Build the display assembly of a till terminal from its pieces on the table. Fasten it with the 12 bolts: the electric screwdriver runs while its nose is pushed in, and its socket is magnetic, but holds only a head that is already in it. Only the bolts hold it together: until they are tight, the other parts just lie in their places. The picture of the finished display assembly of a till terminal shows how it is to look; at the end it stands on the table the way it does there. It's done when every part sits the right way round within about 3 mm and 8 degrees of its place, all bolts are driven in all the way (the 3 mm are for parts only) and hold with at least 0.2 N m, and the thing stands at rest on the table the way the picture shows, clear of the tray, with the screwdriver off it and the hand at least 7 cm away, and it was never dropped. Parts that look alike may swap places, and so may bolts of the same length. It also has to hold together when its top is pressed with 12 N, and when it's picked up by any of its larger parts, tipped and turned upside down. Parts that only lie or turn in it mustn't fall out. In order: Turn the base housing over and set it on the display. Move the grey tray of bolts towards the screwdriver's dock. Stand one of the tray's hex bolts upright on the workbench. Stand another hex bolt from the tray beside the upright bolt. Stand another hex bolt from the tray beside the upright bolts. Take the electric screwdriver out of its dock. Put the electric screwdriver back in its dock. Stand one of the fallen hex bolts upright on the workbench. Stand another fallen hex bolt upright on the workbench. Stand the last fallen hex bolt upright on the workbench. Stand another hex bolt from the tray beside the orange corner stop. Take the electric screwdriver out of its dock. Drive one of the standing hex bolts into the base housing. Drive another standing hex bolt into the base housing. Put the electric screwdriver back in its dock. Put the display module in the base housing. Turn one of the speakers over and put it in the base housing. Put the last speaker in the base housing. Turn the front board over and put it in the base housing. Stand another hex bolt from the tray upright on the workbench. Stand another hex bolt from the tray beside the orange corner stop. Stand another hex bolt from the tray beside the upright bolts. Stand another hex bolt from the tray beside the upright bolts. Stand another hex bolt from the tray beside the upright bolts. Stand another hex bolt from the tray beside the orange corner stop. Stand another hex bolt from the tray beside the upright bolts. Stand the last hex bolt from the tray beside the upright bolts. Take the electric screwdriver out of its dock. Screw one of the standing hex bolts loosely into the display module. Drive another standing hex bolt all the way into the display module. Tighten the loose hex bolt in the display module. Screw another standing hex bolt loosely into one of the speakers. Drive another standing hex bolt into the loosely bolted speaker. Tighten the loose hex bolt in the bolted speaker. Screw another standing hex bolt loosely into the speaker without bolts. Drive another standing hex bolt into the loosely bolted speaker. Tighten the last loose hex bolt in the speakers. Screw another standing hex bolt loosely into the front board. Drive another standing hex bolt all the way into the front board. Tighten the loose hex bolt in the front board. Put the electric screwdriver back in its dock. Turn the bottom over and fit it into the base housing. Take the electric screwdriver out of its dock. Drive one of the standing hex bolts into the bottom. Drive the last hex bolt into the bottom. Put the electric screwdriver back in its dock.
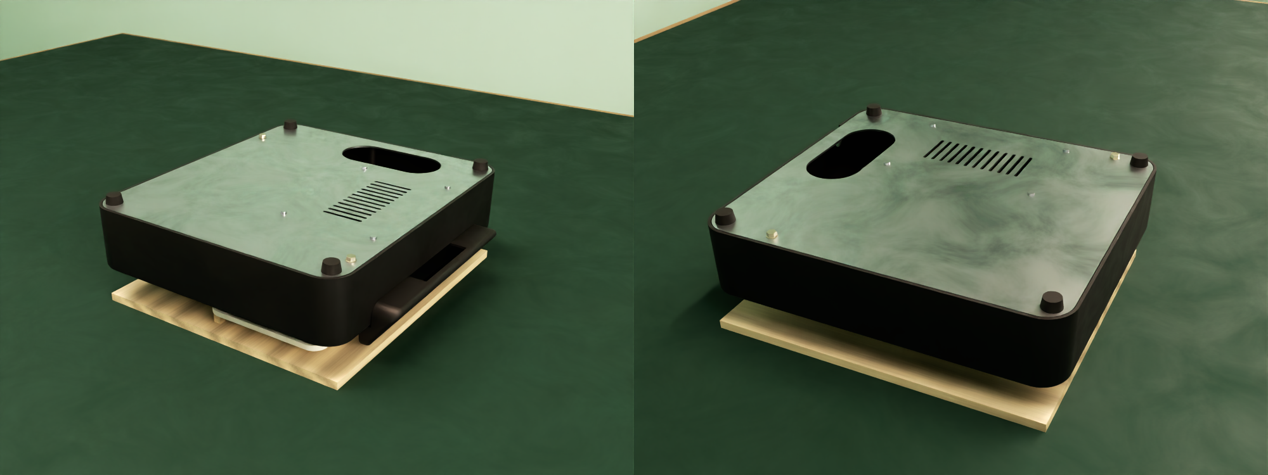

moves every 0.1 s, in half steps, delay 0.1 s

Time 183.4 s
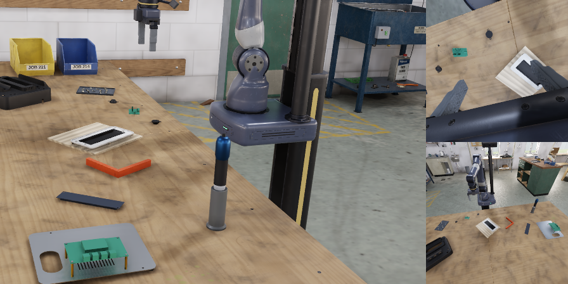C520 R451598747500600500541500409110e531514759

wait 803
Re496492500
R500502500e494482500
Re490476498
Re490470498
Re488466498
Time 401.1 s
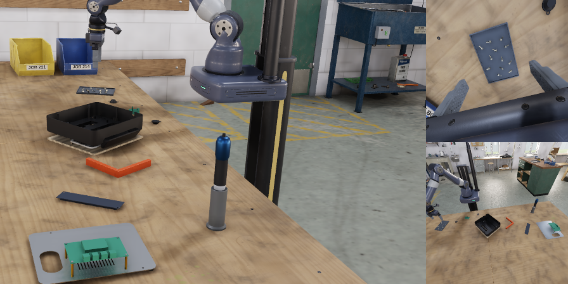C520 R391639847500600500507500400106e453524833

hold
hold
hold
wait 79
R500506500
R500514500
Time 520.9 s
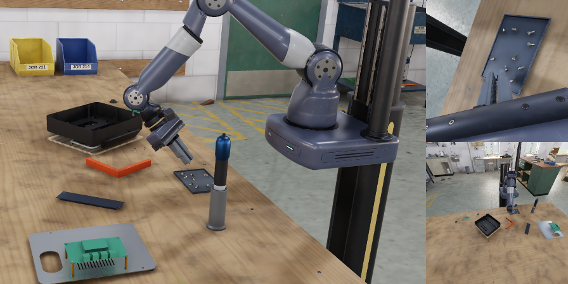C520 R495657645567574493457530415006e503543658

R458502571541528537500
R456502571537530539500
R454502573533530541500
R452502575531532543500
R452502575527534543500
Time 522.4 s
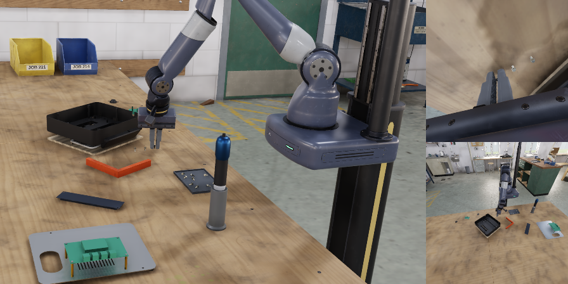C520 R466664689496597525401500485006e508532674

R502500500
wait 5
R502502502
R504506502
R504506502
R502504502
R502498500
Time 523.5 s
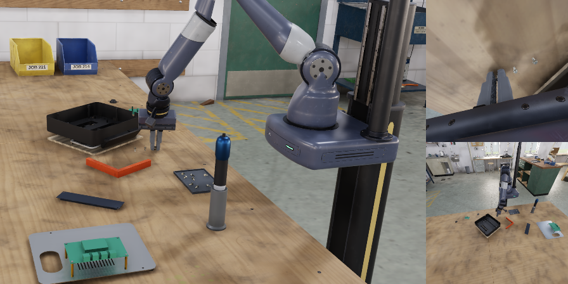C520 R467666689496597525401500485006e507533674

R502498502
hold
hold
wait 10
R502500500500500500505
hold
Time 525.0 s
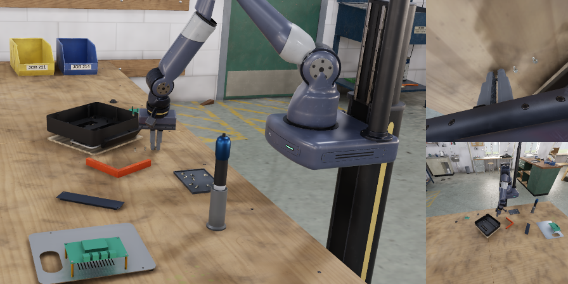C520 R467665689496597525401500485007e507533674

hold
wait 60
R500494502
R502486502500500500504
R506476492
R513466476
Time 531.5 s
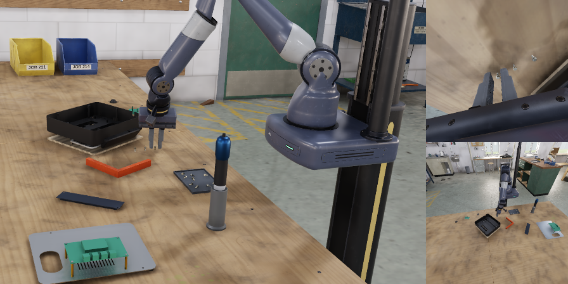C520 R467664689496597525401500485015e508532674

R519458456498498498500
R527454439498498494506
R532456425500496494500
R536458415500496496505
R536458413498496496500
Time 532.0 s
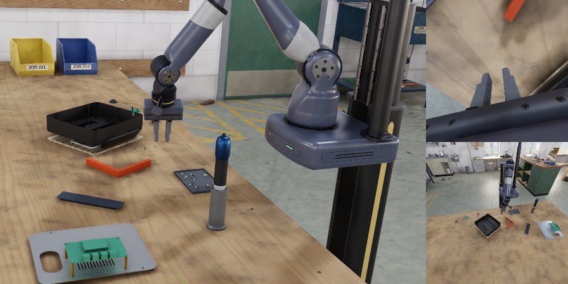C520 R473652673499597524402503483025e516523666

R536456415498494496505
R540456415498494496500
R544456415496494498505
R542456417496492498500
R538456415496492498505
